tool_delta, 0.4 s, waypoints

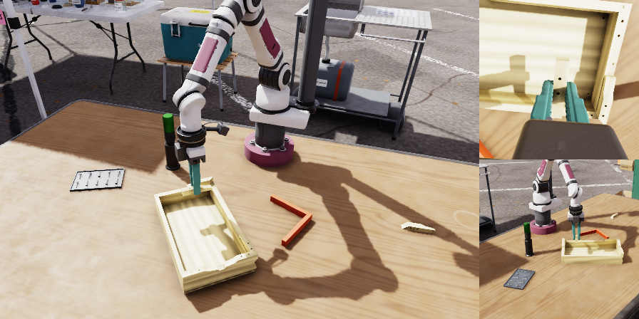R -102 587 735, 1 100 -2, -38 2 92, 13. Camera 688, 1 56 83, 100 -2 0

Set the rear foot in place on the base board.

R552557516499501500487
